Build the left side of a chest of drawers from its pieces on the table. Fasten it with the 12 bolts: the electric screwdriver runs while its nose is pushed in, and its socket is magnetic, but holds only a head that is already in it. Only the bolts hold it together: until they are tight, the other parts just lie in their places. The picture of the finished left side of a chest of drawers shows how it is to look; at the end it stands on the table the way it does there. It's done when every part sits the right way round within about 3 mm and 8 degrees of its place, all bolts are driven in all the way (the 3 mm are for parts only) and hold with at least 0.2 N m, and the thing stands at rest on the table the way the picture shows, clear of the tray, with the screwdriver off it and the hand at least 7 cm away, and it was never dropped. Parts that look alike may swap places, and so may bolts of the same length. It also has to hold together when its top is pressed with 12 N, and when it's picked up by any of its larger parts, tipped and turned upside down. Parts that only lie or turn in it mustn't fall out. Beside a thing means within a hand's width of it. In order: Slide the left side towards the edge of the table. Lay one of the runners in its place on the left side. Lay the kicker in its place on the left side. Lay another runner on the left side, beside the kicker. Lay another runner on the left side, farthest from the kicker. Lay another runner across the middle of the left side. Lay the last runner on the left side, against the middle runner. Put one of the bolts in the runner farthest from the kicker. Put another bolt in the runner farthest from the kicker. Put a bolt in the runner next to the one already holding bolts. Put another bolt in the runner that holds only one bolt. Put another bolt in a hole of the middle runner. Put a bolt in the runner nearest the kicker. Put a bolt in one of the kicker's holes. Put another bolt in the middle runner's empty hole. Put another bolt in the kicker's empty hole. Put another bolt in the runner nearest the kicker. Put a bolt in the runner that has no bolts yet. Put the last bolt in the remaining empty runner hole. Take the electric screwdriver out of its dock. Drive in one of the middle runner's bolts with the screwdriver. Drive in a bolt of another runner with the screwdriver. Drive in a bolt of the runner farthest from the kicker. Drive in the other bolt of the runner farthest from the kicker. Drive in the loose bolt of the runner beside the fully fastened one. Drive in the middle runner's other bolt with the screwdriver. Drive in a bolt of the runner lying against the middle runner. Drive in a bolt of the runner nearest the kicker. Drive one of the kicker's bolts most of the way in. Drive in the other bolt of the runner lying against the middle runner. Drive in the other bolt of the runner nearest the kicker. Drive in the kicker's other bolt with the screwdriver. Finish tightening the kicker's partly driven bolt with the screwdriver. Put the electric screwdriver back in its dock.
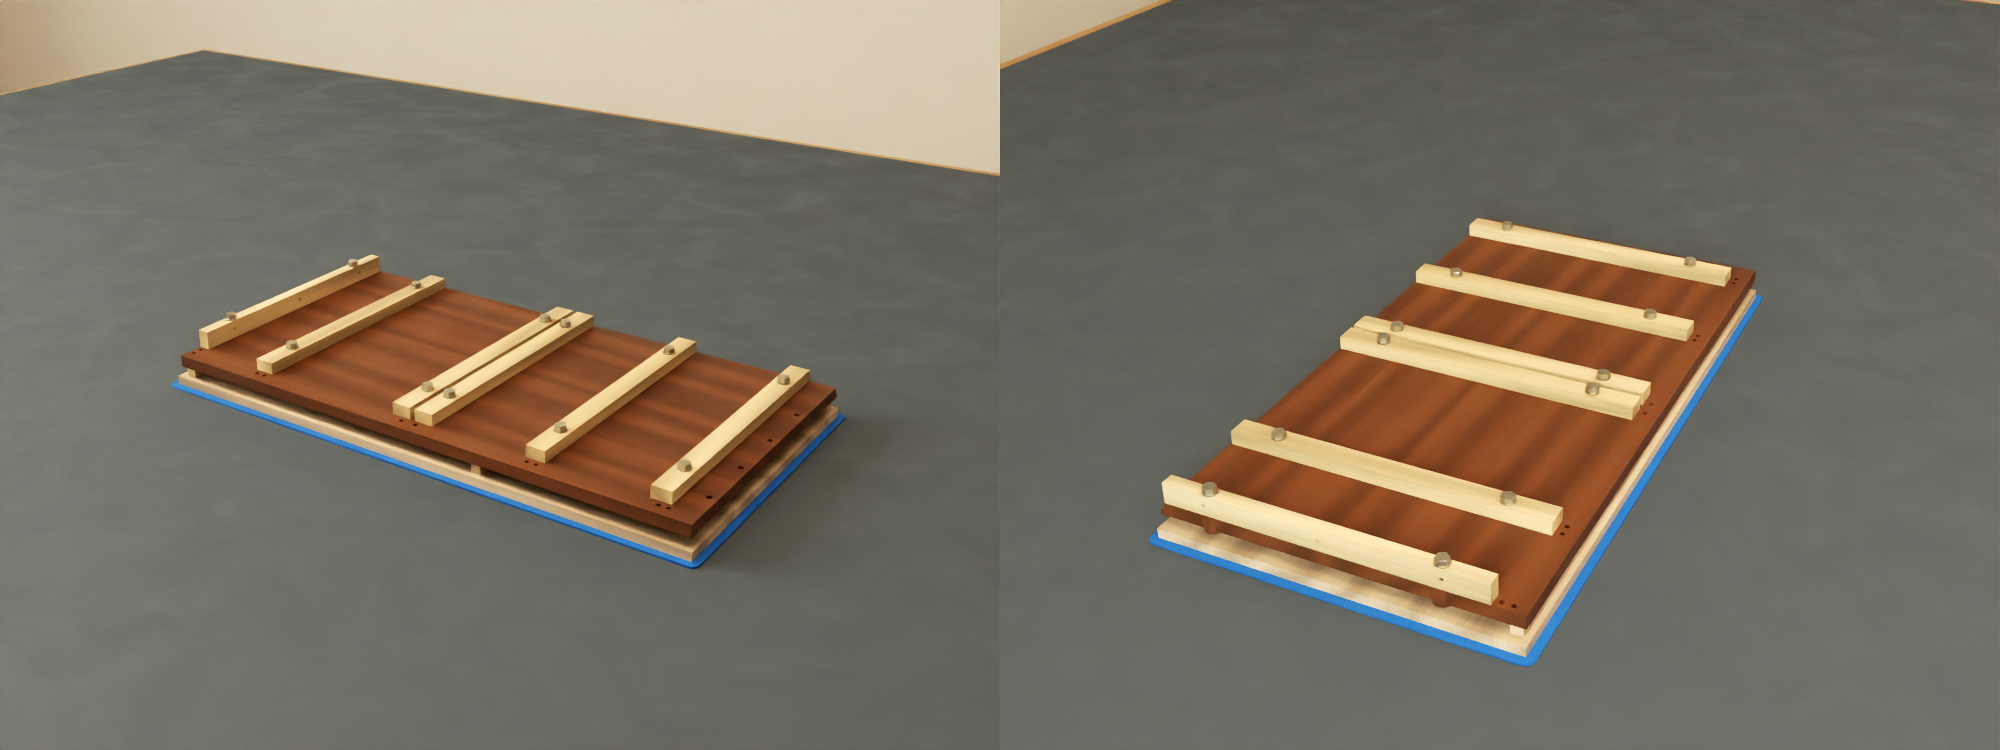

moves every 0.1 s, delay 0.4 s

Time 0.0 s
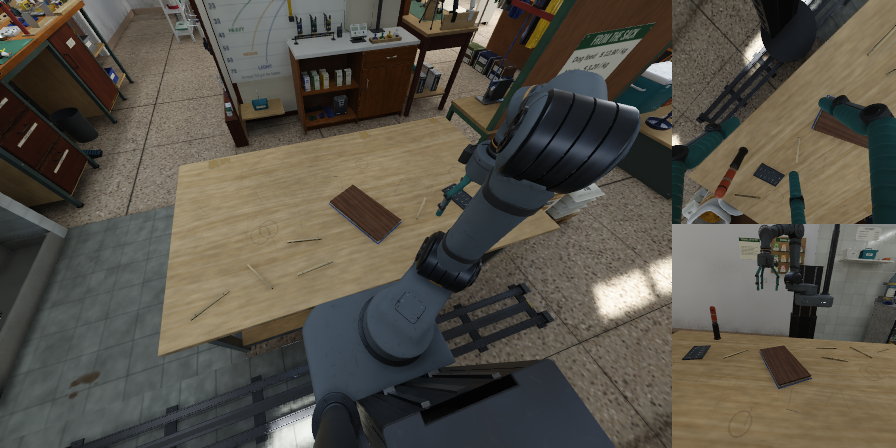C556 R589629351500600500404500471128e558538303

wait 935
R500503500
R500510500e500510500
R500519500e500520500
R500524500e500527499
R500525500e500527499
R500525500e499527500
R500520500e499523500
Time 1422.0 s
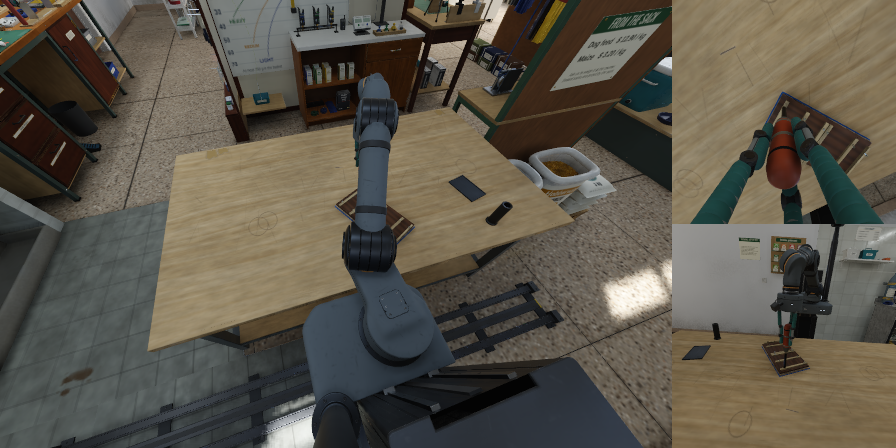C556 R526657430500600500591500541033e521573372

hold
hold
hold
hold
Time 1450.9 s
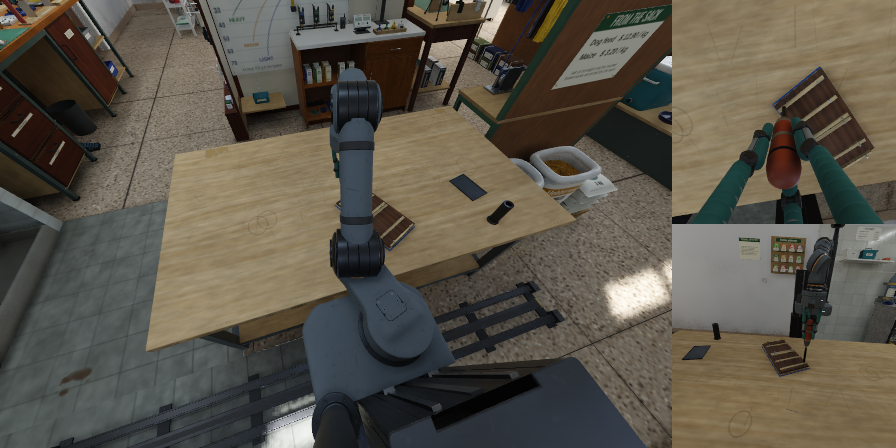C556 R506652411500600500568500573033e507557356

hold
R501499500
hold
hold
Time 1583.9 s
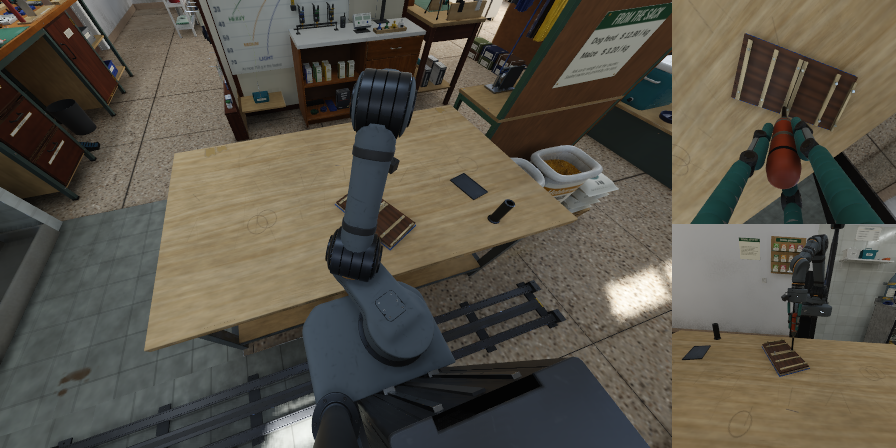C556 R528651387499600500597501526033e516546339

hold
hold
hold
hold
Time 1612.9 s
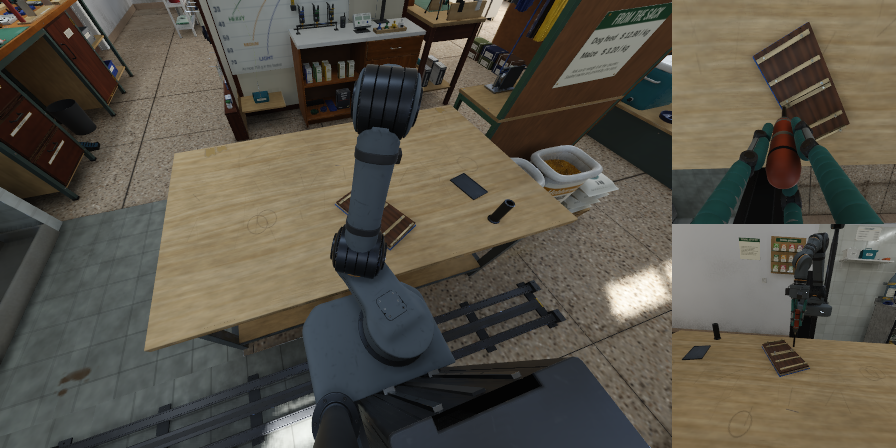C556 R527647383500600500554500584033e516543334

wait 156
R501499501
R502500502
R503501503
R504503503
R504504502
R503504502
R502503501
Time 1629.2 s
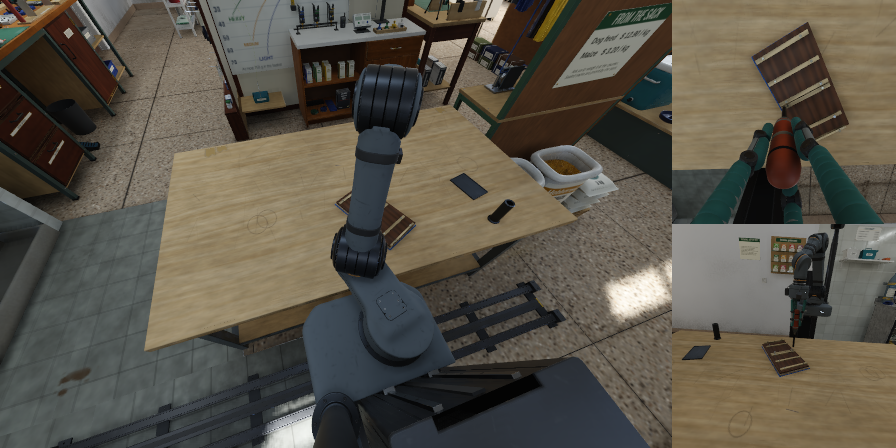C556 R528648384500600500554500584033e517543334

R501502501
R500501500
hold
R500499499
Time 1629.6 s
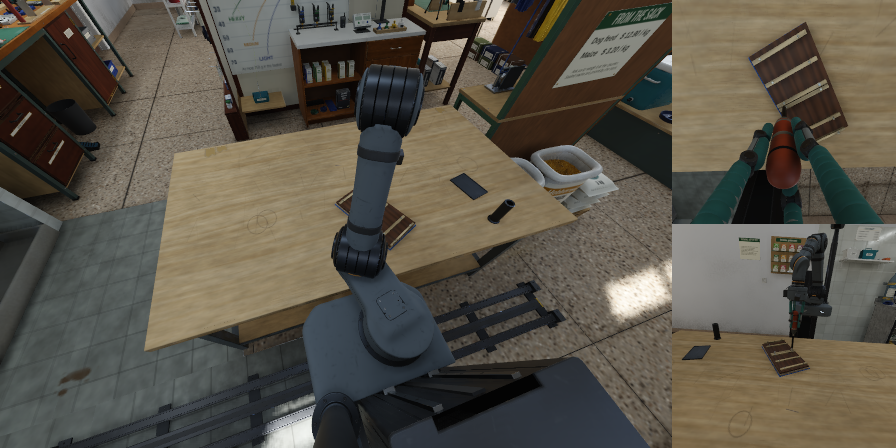C556 R529649385500600500554500584033e518544336

hold
hold
hold
hold
hold
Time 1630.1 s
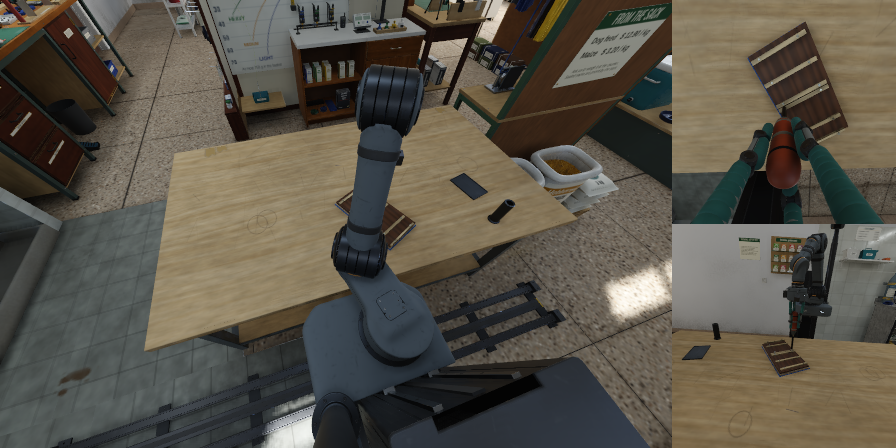C556 R530650385500600500554500584033e518544337

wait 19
R501498500
hold
hold
hold
hold
R500499500
hold
hold
hold
hold
hold
hold
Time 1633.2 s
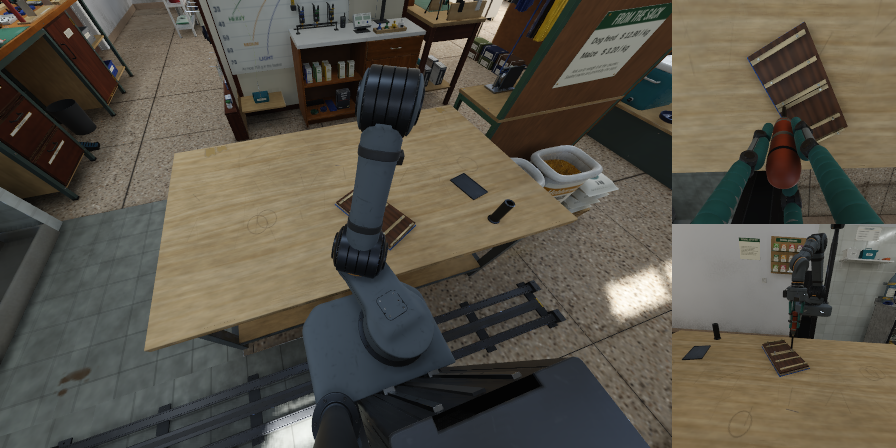C556 R530650385500600500554500584033e518544337

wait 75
R501499499
hold
hold
hold
hold
hold
hold
hold
hold
hold
hold
hold
hold
hold
hold
hold
hold
hold
hold
hold
hold
hold
hold
hold
hold
hold
hold
hold
hold
hold
R500498500
hold
hold
hold
hold
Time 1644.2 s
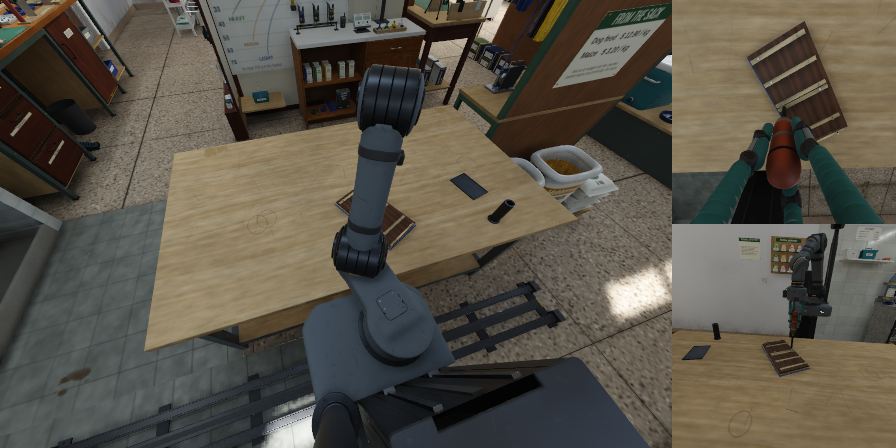C556 R530649385500600500554500584033e518544336

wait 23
R500501500
R500503500e498504498
R499503499
hold
hold
hold
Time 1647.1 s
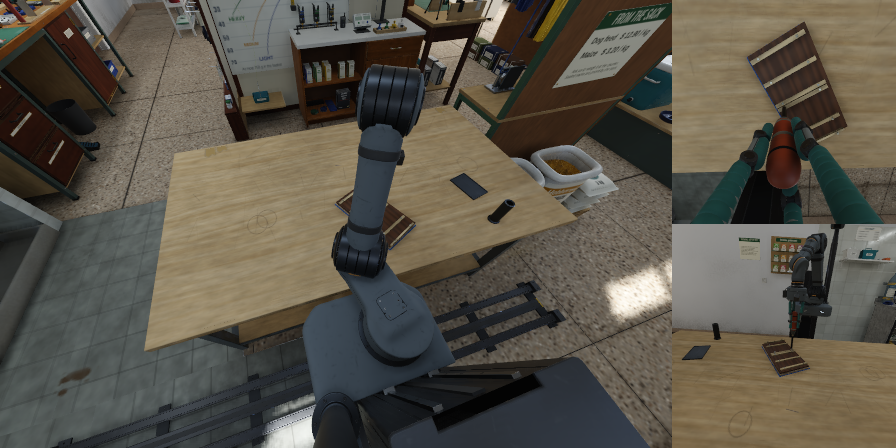C556 R530650385499600500554500584033e518544337

hold
hold
hold
hold
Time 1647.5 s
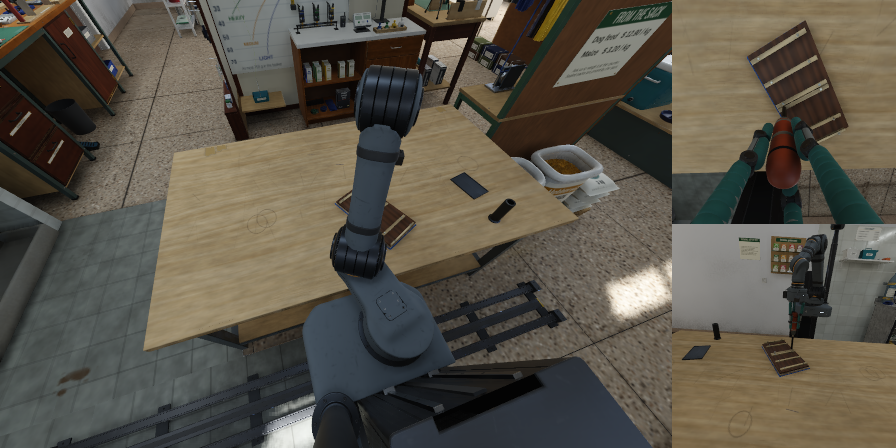C556 R530650385500600500554500584033e517544336

hold
hold
hold
hold
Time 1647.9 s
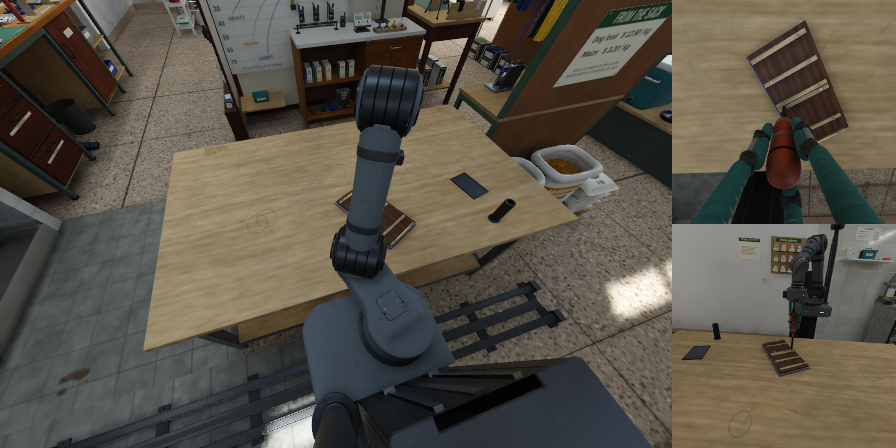C556 R530650385500600500554500584033e517544336

hold
hold
hold
hold
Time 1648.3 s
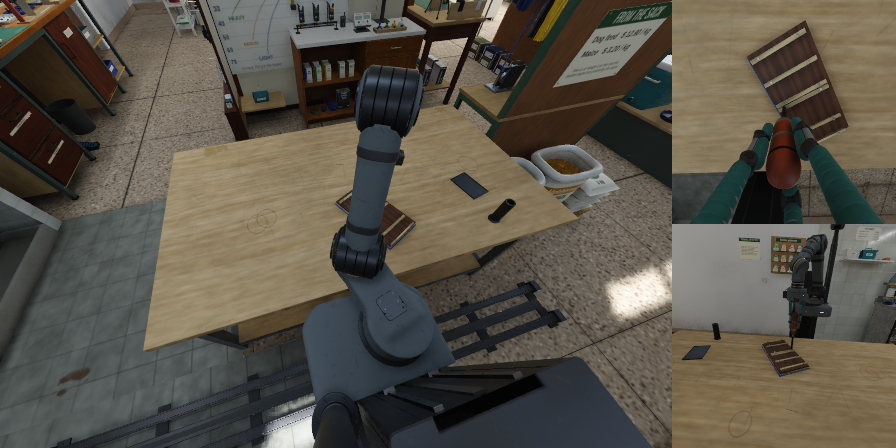C556 R530650385500600500554500584033e517544336

hold
hold
hold
hold
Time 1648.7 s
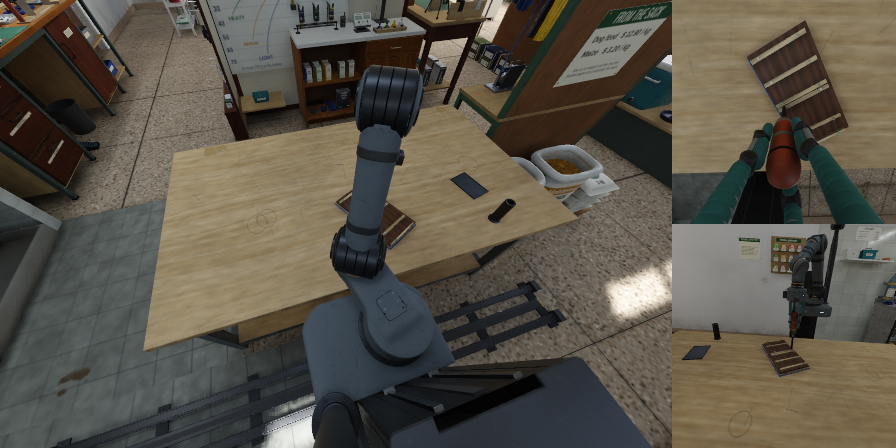C556 R530650385500600500554500584033e517544336

hold
hold
hold
hold
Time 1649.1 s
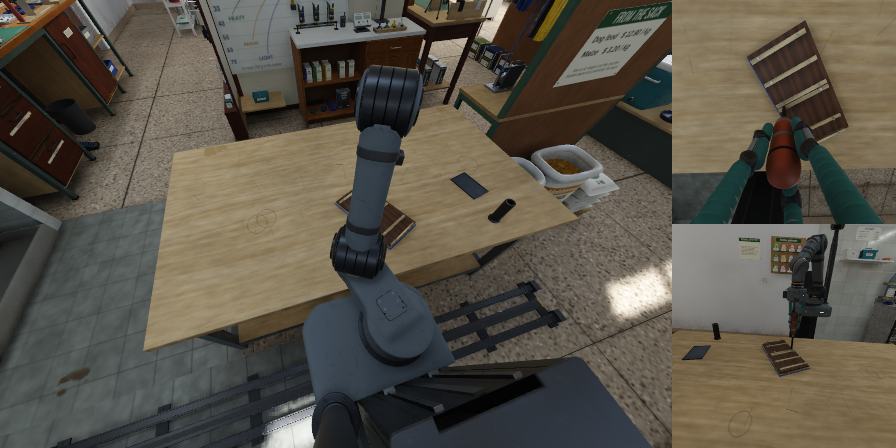C556 R530650385500600500554500584033e517544336

hold
hold
hold
hold
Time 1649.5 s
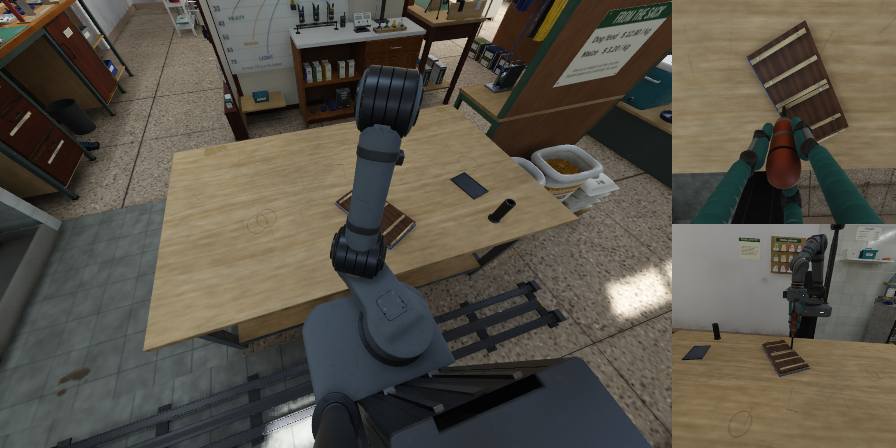C556 R530650385500600500554500584033e517544336

R501499500
R502500500
R502500500
R502500500
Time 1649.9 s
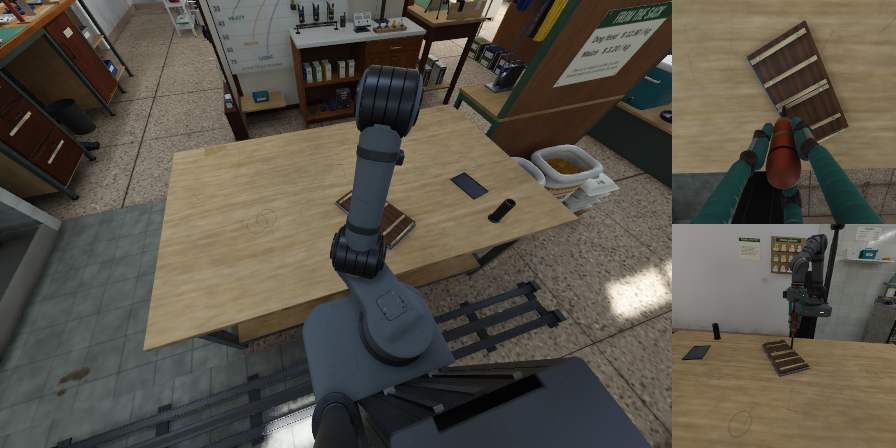C556 R530650385500600500554500584033e517544336

hold
R501500499
hold
hold
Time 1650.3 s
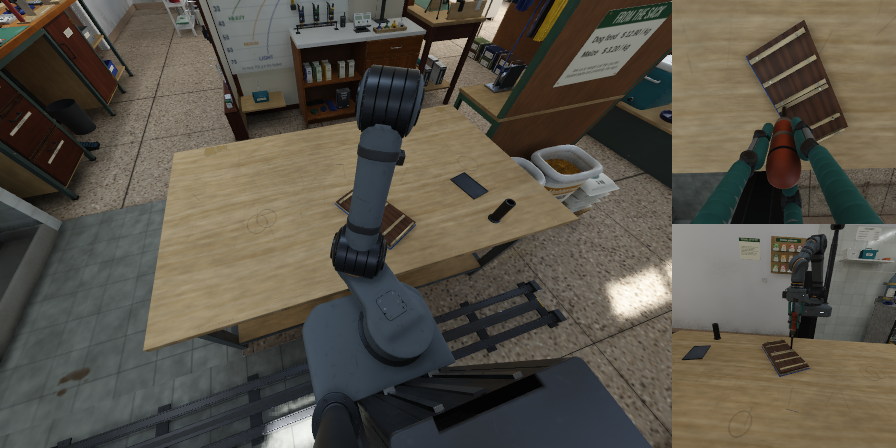C556 R531650385500600500554500584033e518544337

hold
hold
hold
hold
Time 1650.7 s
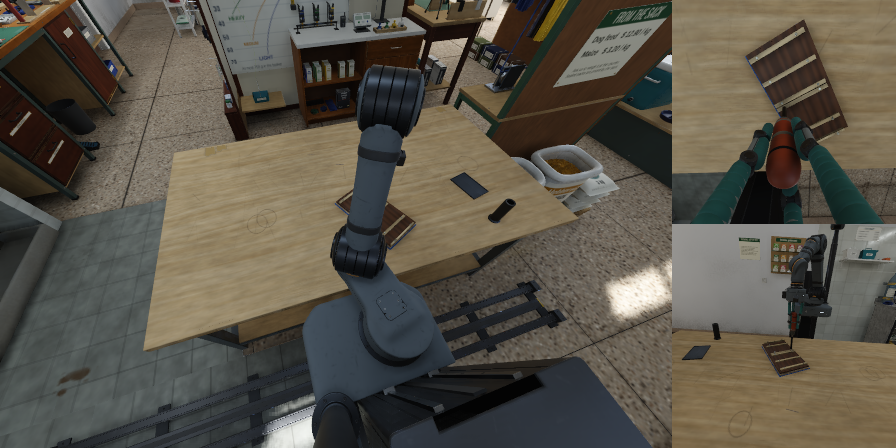C556 R531650385500600500554500584033e518544336

hold
hold
hold
hold
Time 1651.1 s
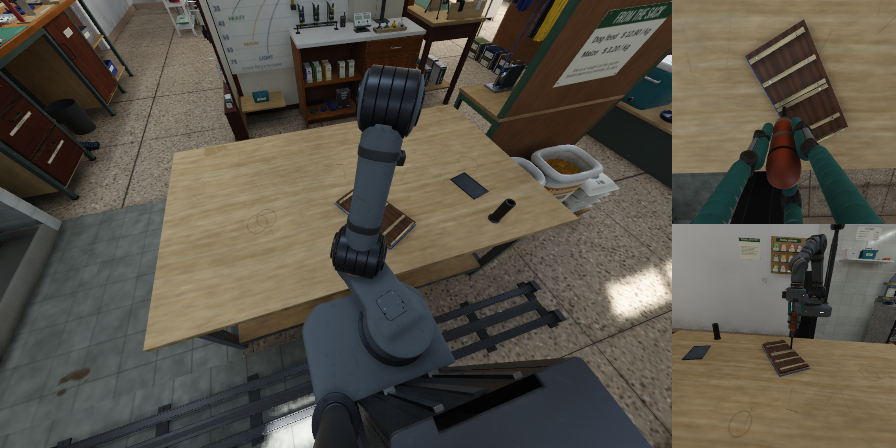C556 R531650385500600500554500584033e518544336

hold
hold
hold
hold
hold
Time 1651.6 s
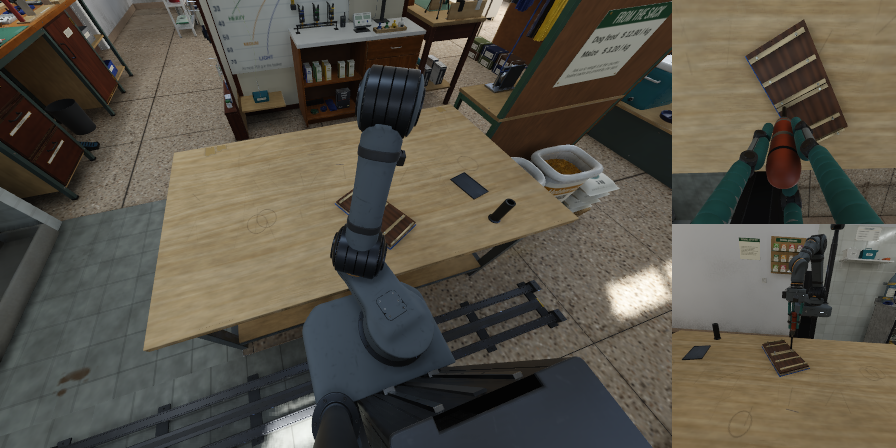C556 R531650385500600500554500584033e518544336

hold
hold
hold
hold
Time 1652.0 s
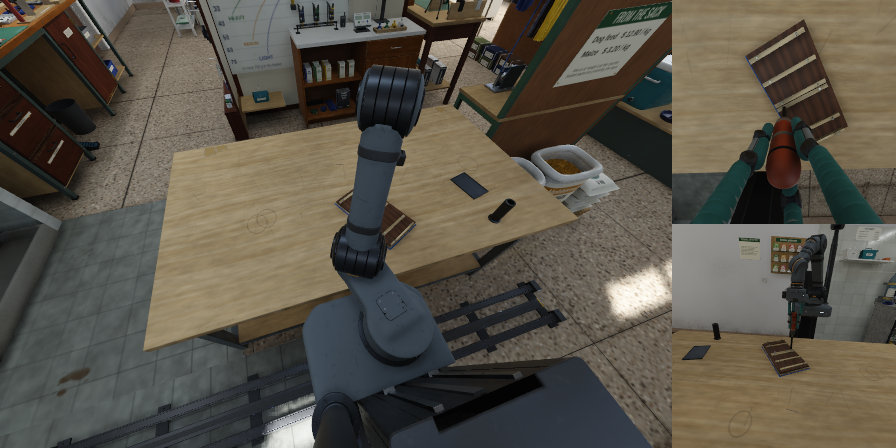C556 R531650385500600500554500584033e518544336

hold
hold
hold
hold
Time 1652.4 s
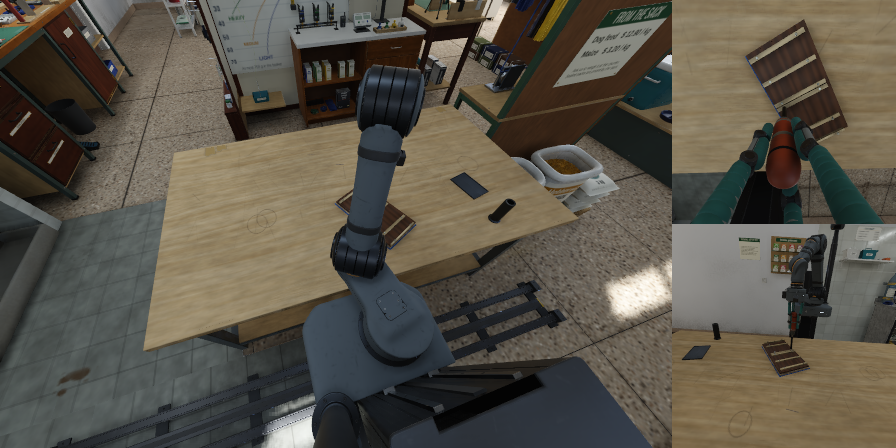C556 R531650385500600500554500584033e518544336

hold
hold
hold
R501501500
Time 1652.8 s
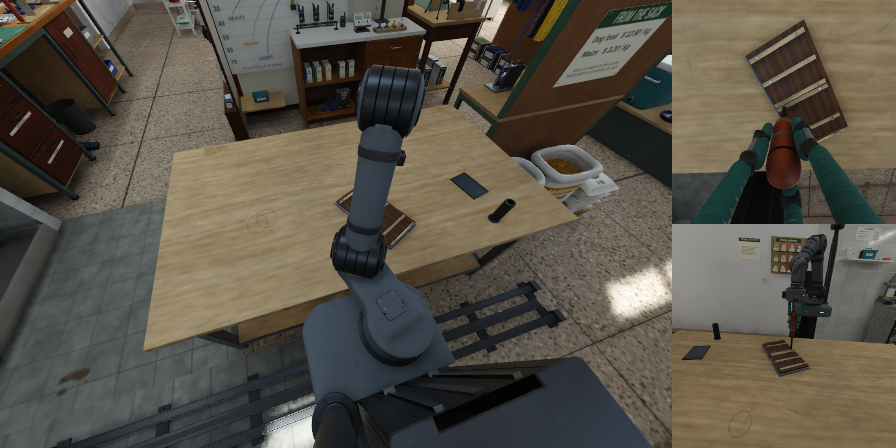C556 R531650385500600500554500584033e518544336

R501504500
R500506500500500499500
R500506500
hold
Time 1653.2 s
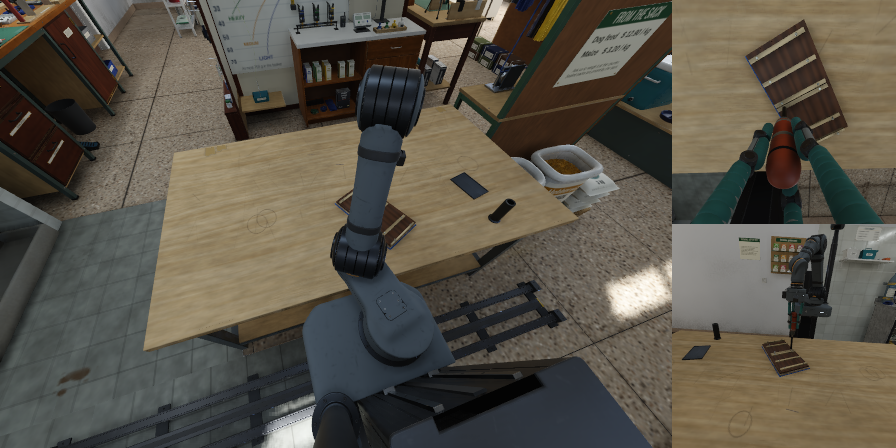C556 R531650385499600500554500584033e518544337

hold
hold
hold
hold
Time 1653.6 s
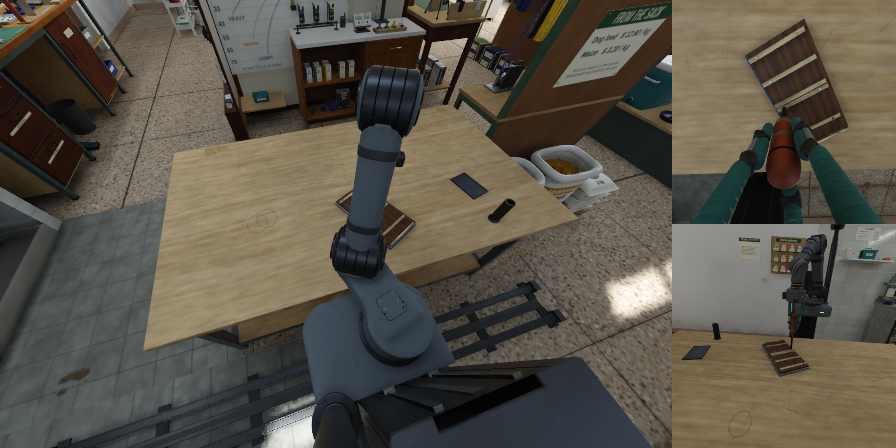C556 R531651385500600501554500584033e518545337

R501504500
hold
R501504500
hold
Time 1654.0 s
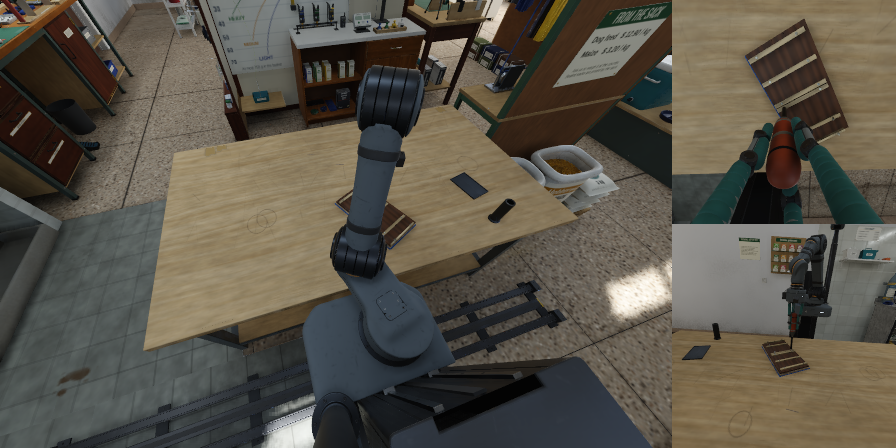C556 R531651385500600500554500584033e518545337

hold
hold
R500504500
hold
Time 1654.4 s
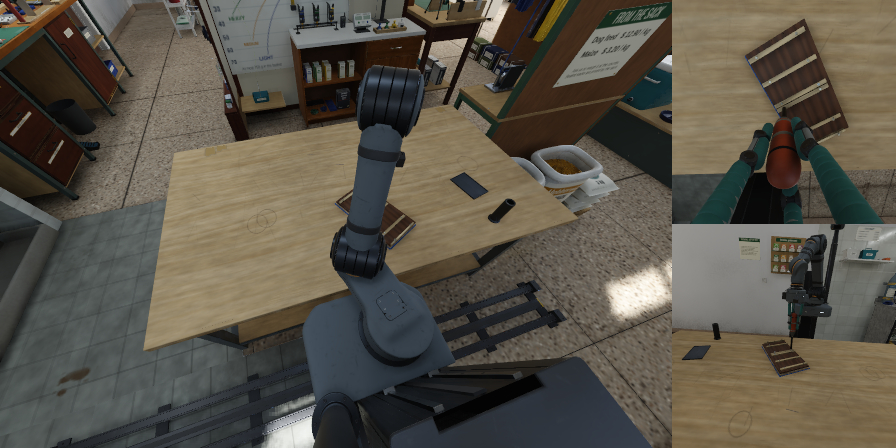C556 R531651385500600501554500584033e518545337

hold
R501504500
hold
R501504500
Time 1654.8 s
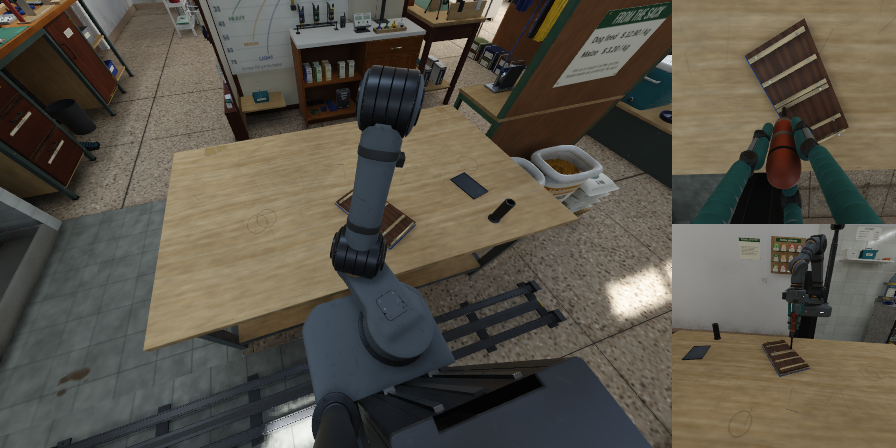C556 R531651385500600501554500584033e518545337

hold
hold
hold
R501504500
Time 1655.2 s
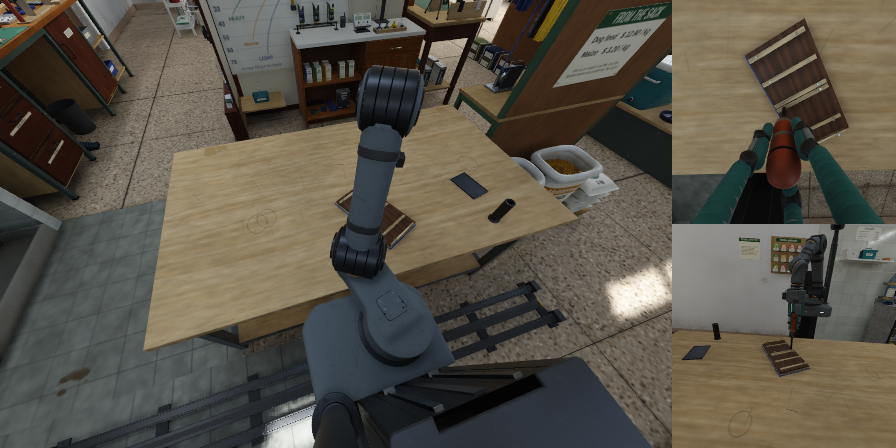C556 R531651385500600501554500584033e518545337

hold
hold
R500504500
hold
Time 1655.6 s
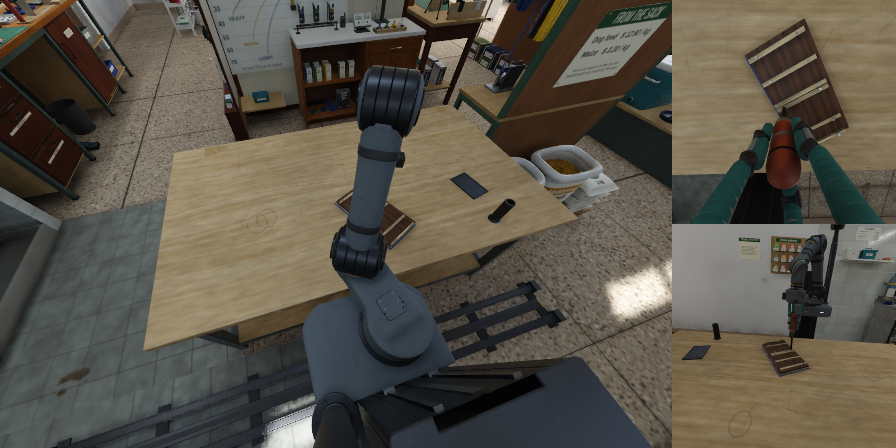C556 R531651385500600501554500584033e518545337

hold
R501504500
hold
hold
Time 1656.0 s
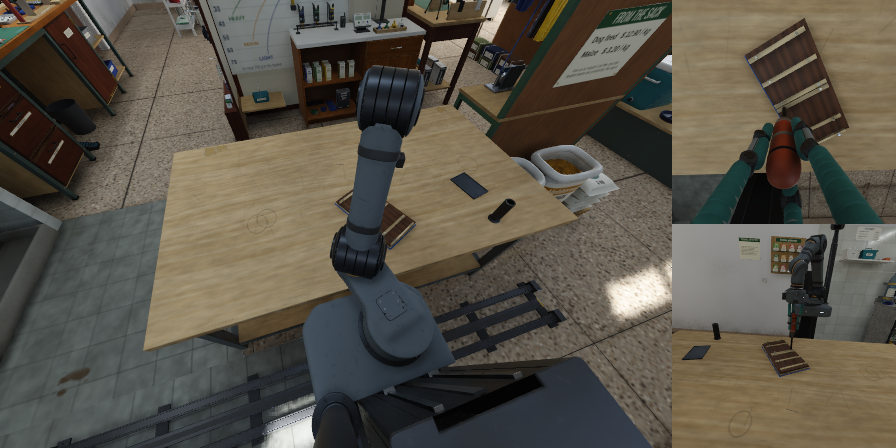C556 R531652385500600501554500584033e518545337

hold
R501505500
hold
R501504500
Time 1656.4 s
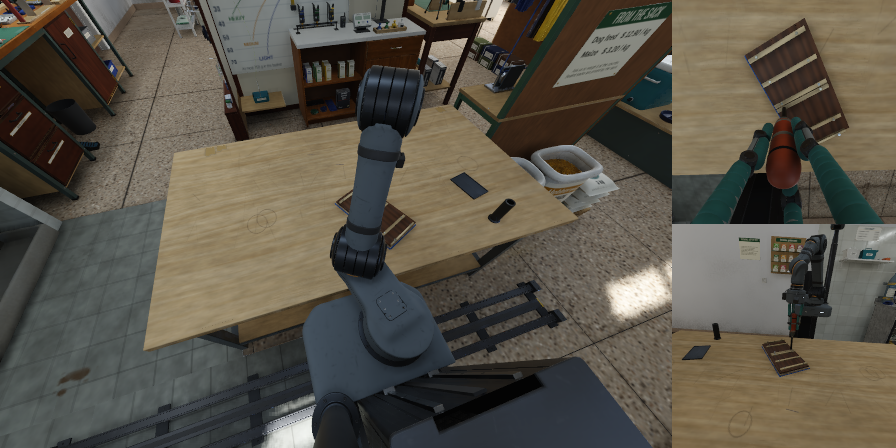C556 R531652385500600501554500584033e518545337

hold
hold
R500504500
hold
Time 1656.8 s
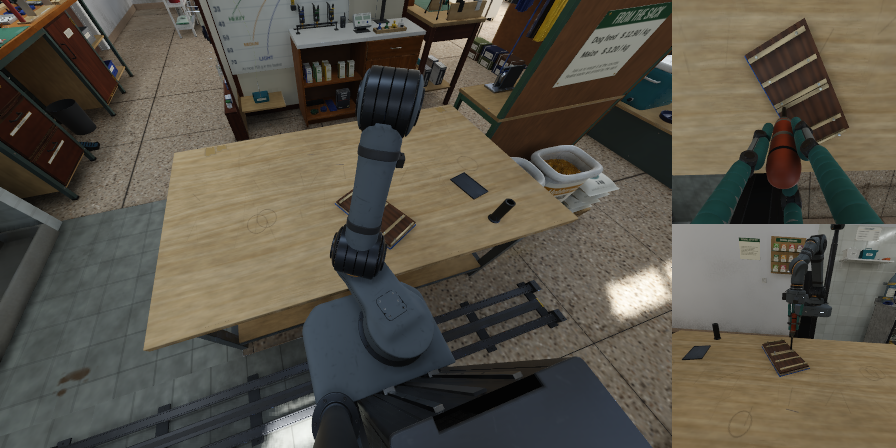C556 R531652385500600501554500584033e518545338

hold
hold
R501504500
hold
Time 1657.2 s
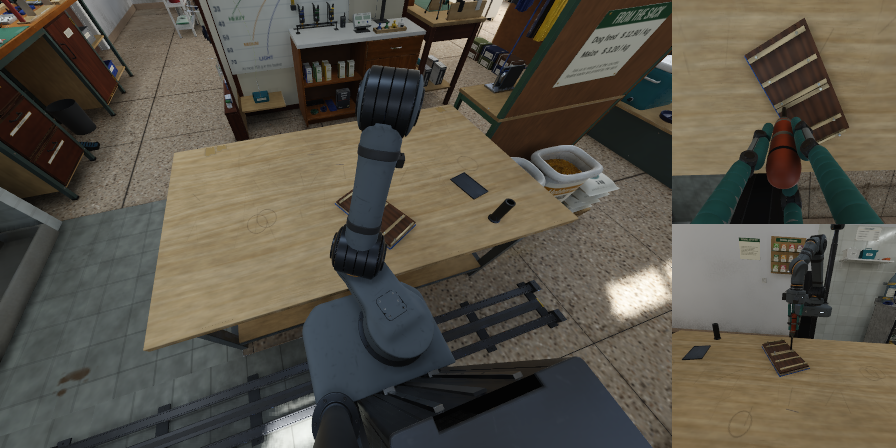C556 R531652385500600501554500584033e518545338

hold
hold
hold
hold
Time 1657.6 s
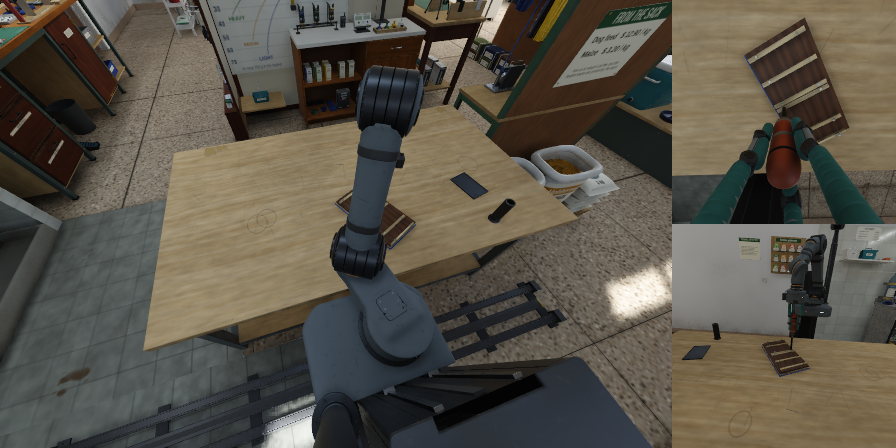C556 R531652385500600501554500584033e518545338

R501504500
hold
hold
hold
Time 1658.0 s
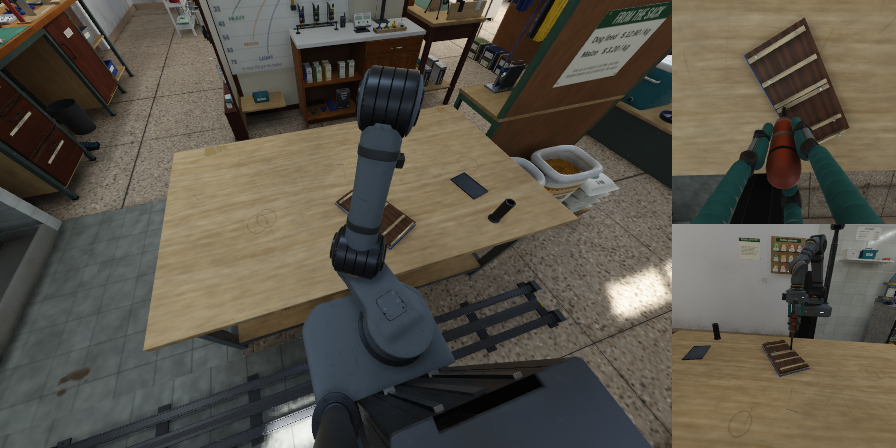C556 R531652385500600501554500584033e518545338

R500504500
hold
hold
R501504500
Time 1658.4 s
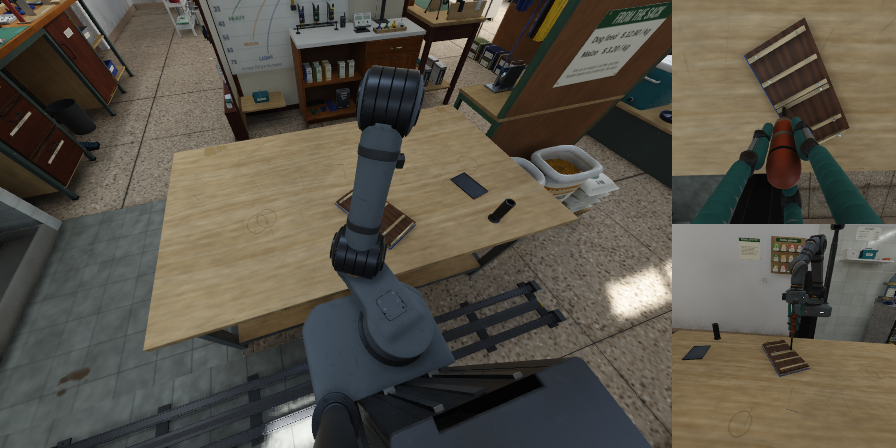C556 R531652385500600501554500584033e518545338

hold
hold
hold
hold
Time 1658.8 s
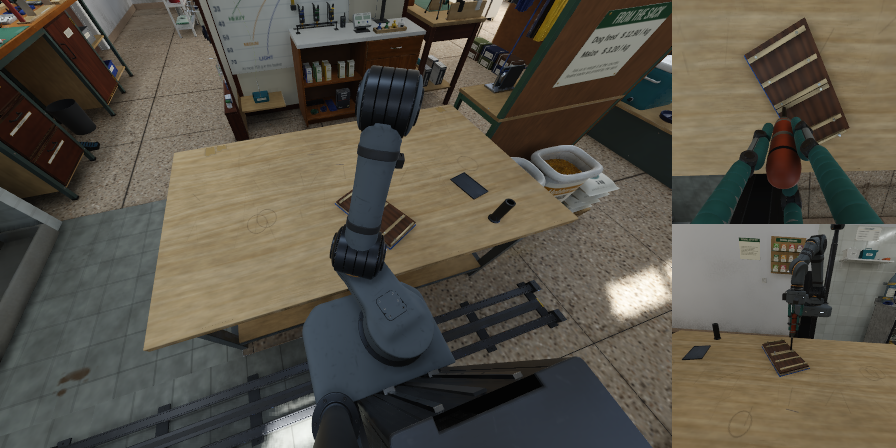C556 R531652385500600501554499584033e518545338

R501504500
hold
hold
hold
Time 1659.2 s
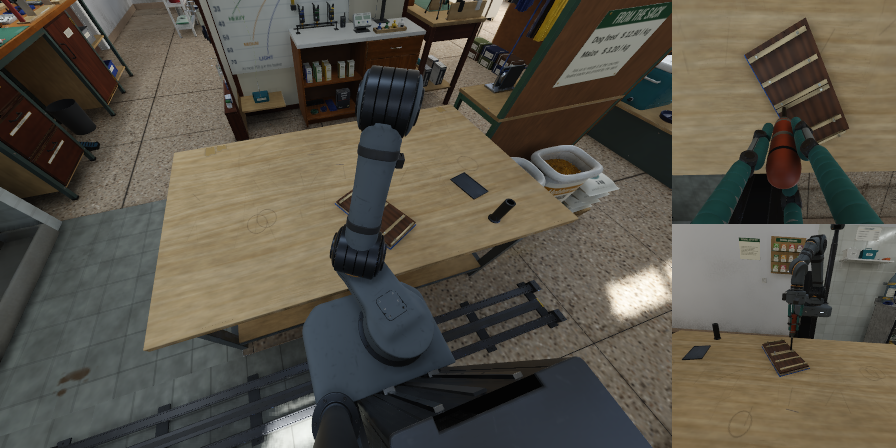C556 R531653385500600501553500585033e518545338

hold
hold
hold
hold
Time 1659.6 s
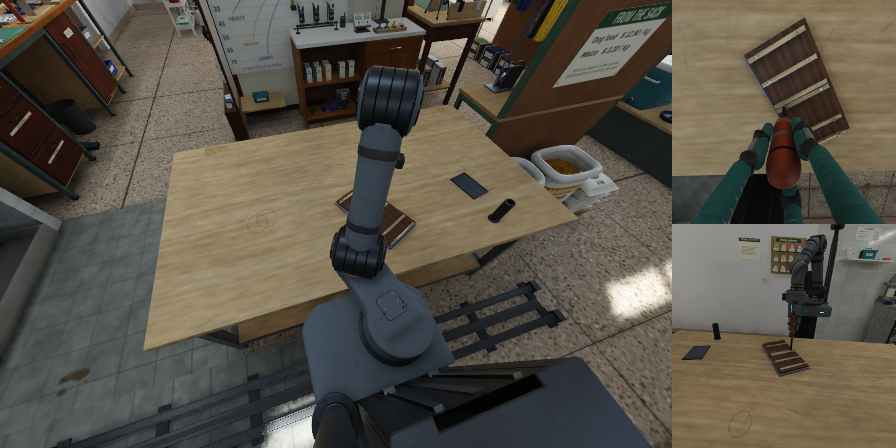C556 R531653385500600501554500584033e518545338

hold
hold
hold
hold
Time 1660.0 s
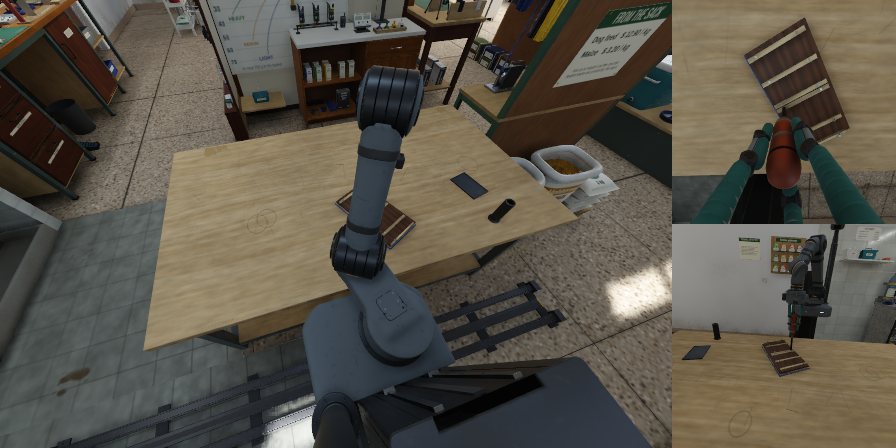C556 R531653385500600501554500584033e518545338

hold
hold
hold
hold
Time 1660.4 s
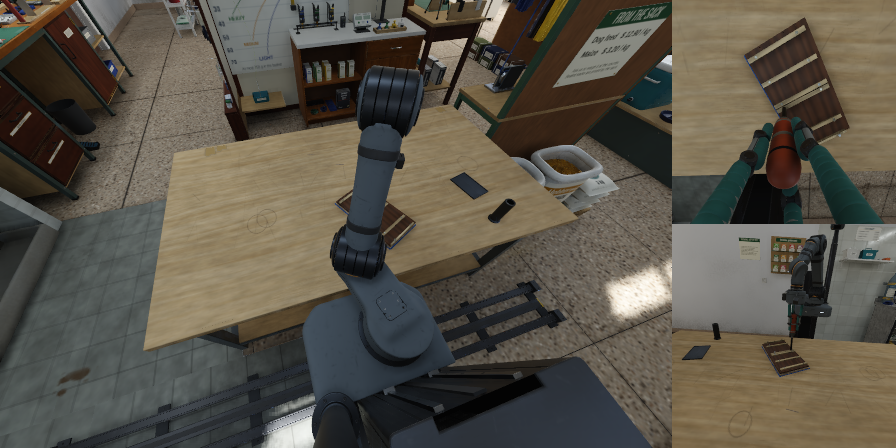C556 R531653385500600501554500584033e518545338

hold
hold
hold
hold
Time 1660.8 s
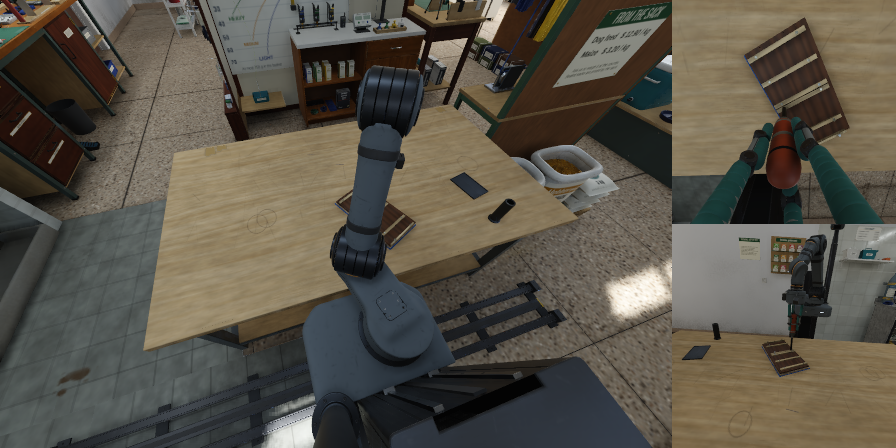C556 R531653385500600501554500584033e518545338

hold
hold
hold
hold
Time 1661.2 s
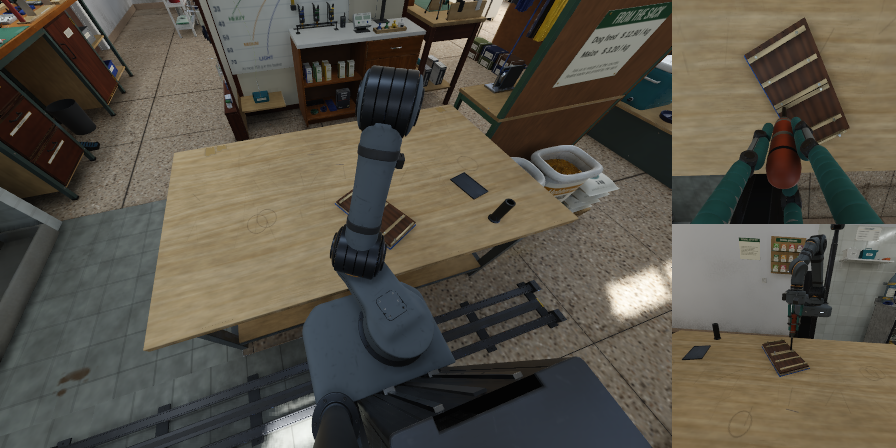C556 R531653385500600501554500584033e518545338

hold
hold
hold
hold
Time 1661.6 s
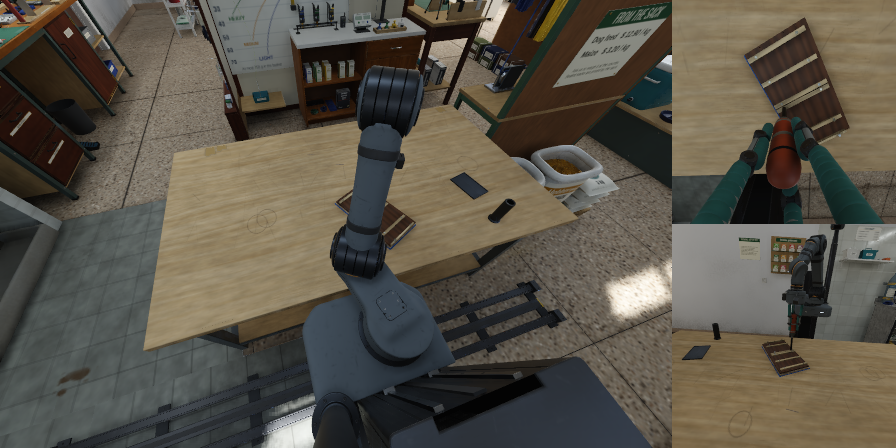C556 R531653385500600501554500584033e518545338

hold
hold
hold
hold
